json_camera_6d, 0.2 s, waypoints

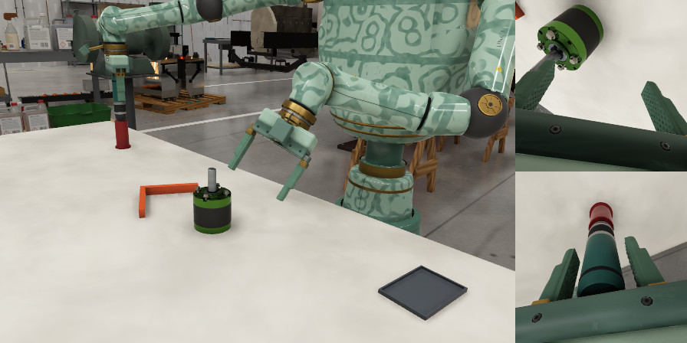R -422 -232 1255, -3 94 33, -49 -30 82, 53. L 1 14 767, -53 85 3, 81 51 -28, 100. Base. Camera 367, 3 -94 -33
{"right": {"position": [-0.422, -0.232, 1.255], "rotation": [-0.870, 0.138, -0.474, -0.493, -0.299, 0.817], "gripper": 0.053}, "left": {"position": [0.001, 0.014, 0.767], "rotation": [0.249, 0.124, 0.960, 0.812, 0.514, -0.277], "gripper": 0.100}, "base": [0.000, 0.000, 0.000]}

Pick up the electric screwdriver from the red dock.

{"right": {"position": [-0.422, -0.231, 1.255], "rotation": [-0.870, 0.137, -0.474, -0.492, -0.299, 0.817], "gripper": 0.022}, "left": {"position": [-0.006, 0.017, 0.784], "rotation": [0.295, 0.380, 0.877, 0.735, 0.496, -0.462], "gripper": 0.100}, "base": [0.000, 0.000, 0.000]}
